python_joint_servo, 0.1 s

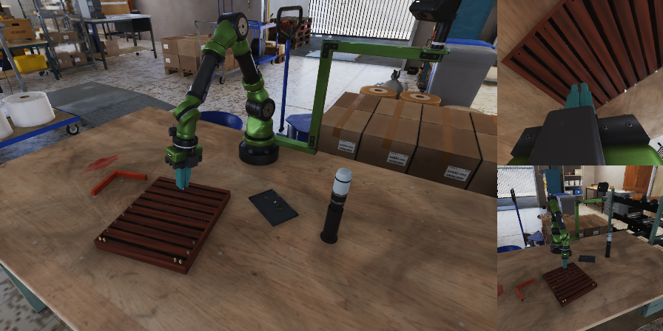R joints 18 20 18 113 -31 48 -77, 407 -44 97, 14 -11 -98, 96 -22 17, 6. Camera 871 459 586, -72 -42 -54, -51 86 1
arm.servo_j([0.318, 0.351, 0.312, 1.972, -0.548, 0.830, -1.351])
arm.gripper.move(0.006)

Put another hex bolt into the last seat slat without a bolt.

arm.servo_j([0.514, 0.375, 0.320, 1.942, -0.352, 0.821, -1.485])
arm.gripper.move(0.000)
